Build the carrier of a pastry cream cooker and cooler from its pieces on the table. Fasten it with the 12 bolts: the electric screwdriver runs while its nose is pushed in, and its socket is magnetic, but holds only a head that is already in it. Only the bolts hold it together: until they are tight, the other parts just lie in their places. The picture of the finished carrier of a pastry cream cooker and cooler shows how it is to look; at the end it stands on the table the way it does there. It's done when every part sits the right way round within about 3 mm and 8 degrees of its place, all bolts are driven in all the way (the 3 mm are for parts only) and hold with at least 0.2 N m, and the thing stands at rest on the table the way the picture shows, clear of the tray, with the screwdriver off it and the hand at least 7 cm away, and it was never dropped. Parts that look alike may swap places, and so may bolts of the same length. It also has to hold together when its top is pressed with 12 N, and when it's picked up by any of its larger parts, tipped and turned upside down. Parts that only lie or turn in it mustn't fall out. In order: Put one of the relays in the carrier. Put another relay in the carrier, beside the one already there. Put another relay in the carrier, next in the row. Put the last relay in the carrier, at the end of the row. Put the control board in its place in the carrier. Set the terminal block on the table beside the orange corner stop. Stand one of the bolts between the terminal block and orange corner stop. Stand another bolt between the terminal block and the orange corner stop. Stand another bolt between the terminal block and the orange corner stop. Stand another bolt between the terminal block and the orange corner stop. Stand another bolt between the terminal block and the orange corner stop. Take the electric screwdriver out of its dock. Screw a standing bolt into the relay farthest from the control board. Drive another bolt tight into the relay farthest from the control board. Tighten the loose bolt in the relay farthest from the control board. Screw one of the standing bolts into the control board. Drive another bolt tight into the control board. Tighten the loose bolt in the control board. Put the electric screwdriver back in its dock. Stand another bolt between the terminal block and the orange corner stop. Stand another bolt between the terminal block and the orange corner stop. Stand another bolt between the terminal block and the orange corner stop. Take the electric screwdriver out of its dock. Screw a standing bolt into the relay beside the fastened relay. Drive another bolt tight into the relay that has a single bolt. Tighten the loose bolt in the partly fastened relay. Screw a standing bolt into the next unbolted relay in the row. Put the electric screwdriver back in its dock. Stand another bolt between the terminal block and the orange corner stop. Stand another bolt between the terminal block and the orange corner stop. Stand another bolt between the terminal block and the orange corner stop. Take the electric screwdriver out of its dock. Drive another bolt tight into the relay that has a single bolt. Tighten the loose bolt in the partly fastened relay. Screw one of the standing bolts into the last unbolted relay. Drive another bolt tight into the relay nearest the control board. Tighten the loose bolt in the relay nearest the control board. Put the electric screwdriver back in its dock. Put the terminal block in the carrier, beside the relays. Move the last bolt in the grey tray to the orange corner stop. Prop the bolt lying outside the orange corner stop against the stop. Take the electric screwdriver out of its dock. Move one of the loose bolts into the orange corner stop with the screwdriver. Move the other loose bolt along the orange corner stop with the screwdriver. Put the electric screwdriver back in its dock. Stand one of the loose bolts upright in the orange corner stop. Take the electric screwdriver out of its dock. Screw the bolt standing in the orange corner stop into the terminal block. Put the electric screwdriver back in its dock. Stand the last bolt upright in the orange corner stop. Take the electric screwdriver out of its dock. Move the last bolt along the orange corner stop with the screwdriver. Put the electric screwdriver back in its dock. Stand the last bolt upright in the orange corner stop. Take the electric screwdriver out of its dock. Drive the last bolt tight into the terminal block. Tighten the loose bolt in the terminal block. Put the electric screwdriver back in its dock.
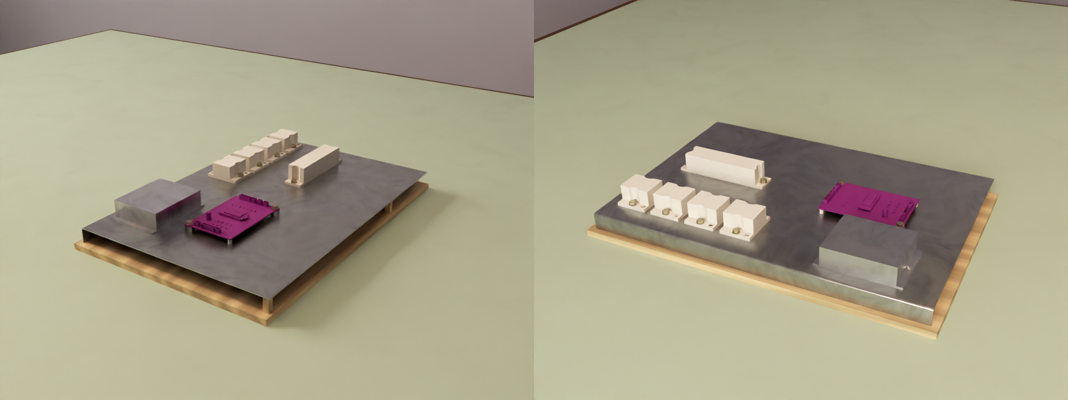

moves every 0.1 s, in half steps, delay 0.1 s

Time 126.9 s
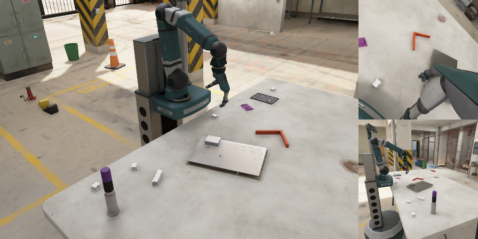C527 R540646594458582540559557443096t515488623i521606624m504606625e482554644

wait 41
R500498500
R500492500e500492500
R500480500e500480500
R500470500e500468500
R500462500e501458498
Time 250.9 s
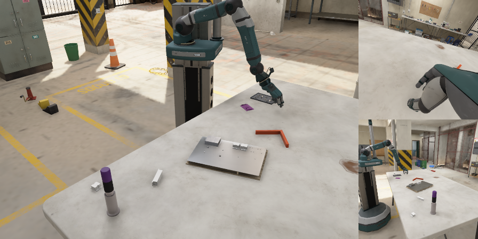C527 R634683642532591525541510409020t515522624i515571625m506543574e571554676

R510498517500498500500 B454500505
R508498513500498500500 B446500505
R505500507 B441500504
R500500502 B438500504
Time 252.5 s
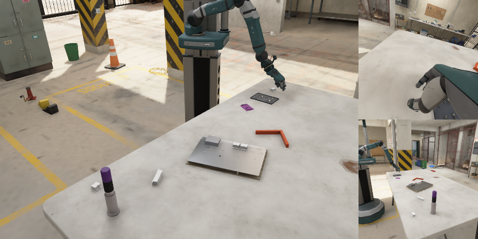C527 R654683698531592525543510410020t515522624i515571625m506543574e590554731

R500500502
hold
R500498502
R500500500 B500500500
hold
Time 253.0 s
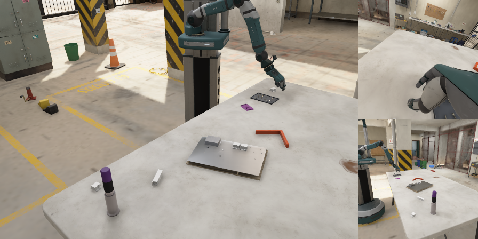C527 R654683698531592525542510410020t515522624i515571625m506543574e590554731

hold
hold
E510500
E528502
E552504
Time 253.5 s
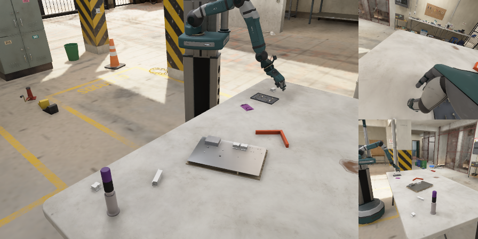C527 R654683698531592525542510410020t515522624i515571625m506543574e590554731

E577507
E601509
E623511
E643513
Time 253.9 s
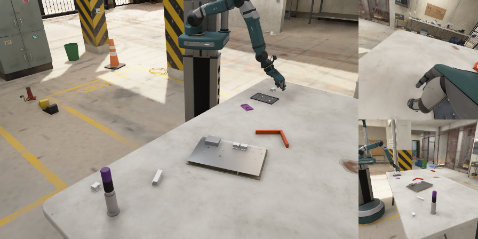C527 R654683698531592525542510410020t515522624i515571625m506543574e590554731

E658514
E669515
E676516
E678516
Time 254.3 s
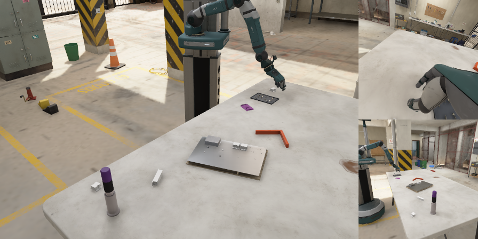C527 R654683698531592525542510410020t515522624i515571625m506543574e590554731

E675516
E668515
E657514
E642513
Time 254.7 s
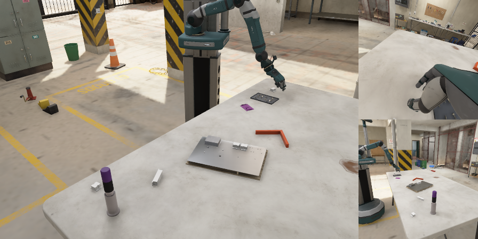C527 R654683698531592525542510410020t515522624i515571625m506543574e590554731

E623511
E600509
E576507
E549505
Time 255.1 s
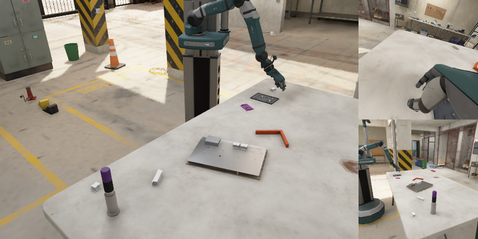C527 R654683698531592525542510410020t515522624i515571625m506543574e590554731

hold
hold
hold
hold
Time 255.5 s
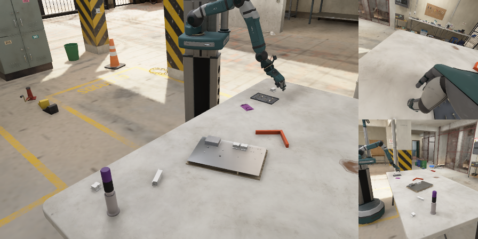C527 R654683698531592525542510410020t515522624i515571625m506543574e590554731

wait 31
R501510501
R504522501
R504522501499500499500
hold
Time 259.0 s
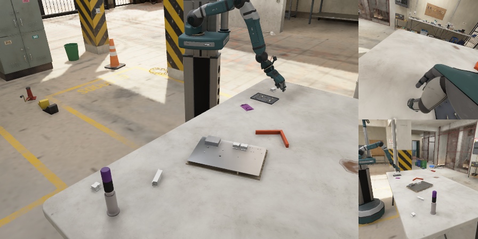C527 R655685698531591525543510410020t515522624i515571625m506543574e591556730

hold
hold
hold
hold
hold
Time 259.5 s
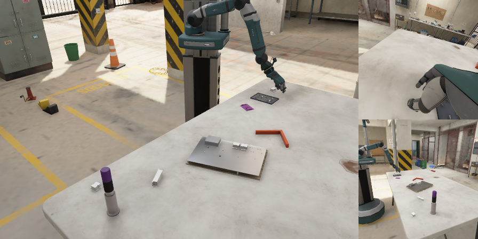C527 R655686698532591525543510410020t515522624i515571625m506543574e591557730

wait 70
R486486512500502494500
R468470528498506487500
R453456538497506483500
R444452544498506482500
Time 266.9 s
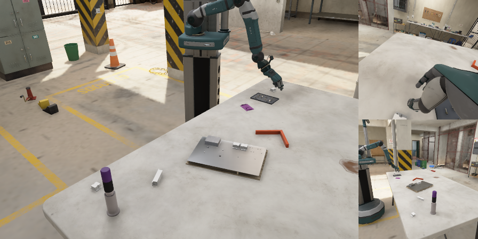C527 R650682702538589523541506409020t515522624i515571625m506543574e590553731

R451458539498506484500
R465470530498504487500
R482482519500502492500
hold
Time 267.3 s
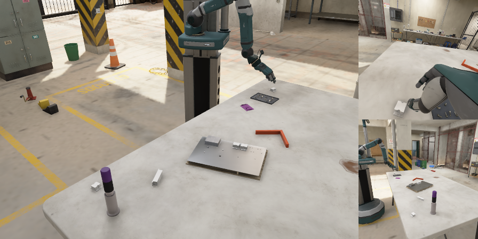C527 R641673709549585519537500407020t515522624i515571625m506543574e587544734

hold
hold
hold
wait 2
B501500500
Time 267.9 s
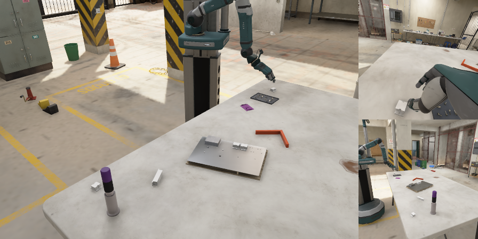C527 R641673709549585520537500407020t515522624i515571625m506543574e587544734

B509500502
R500500503 B520500504
R503500503 B526500506
B520500505
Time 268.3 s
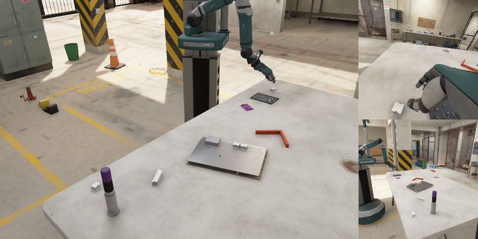C527 R640673704549585521538500408020t515522624i515571625m506543574e585544728

B508500506
R506498514499498501500 B500500517
R514498525500494500500 B499500532
R522500534500492500500 B500500540
